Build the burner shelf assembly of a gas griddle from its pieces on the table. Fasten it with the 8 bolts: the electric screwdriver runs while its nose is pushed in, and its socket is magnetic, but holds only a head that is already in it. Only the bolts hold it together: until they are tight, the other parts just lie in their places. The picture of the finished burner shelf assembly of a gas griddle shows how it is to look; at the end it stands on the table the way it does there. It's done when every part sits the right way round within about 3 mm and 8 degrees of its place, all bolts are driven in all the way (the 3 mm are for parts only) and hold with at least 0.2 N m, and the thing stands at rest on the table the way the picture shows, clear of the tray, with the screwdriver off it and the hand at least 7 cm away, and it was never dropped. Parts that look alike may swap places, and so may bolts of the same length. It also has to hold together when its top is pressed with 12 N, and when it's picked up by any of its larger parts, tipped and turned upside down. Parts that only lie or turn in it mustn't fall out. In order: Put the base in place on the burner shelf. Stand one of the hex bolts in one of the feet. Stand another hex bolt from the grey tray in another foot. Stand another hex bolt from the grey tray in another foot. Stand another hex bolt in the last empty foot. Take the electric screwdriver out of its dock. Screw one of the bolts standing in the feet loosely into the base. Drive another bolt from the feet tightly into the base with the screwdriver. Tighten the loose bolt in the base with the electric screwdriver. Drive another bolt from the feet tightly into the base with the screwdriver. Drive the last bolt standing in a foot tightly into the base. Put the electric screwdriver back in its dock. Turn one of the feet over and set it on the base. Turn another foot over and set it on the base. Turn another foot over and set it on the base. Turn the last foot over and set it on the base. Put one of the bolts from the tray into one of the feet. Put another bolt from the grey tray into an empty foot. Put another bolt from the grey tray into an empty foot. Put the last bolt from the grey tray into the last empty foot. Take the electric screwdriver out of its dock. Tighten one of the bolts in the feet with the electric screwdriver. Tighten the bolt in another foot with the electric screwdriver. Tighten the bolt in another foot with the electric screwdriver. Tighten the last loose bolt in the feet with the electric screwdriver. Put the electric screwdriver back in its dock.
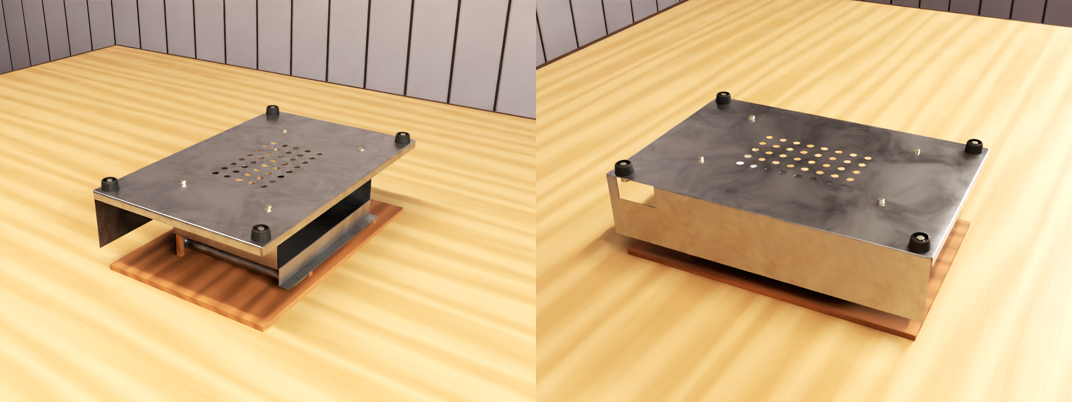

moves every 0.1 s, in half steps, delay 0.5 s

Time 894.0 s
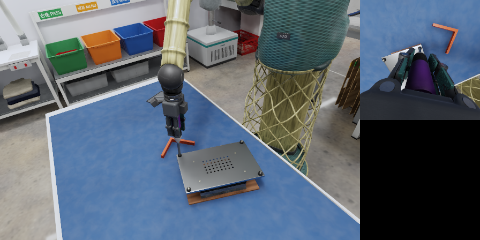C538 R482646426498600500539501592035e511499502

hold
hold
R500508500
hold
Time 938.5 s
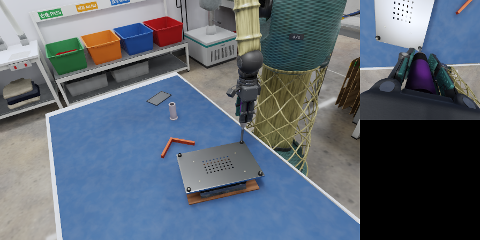C538 R551645440499600499485501599035e545475484

hold
hold
hold
R500506500
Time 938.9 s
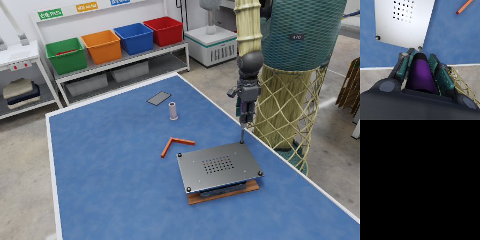C538 R551645440499600499485501599035e544476484

hold
hold
hold
R500506502
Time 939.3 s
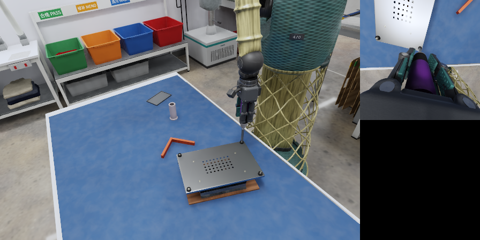C538 R551645440499600499485501599035e545476484

hold
hold
hold
hold
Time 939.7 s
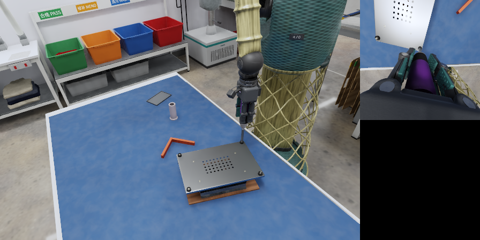C538 R551646440499600499485501599035e545476484

R500506500
hold
hold
R500506502
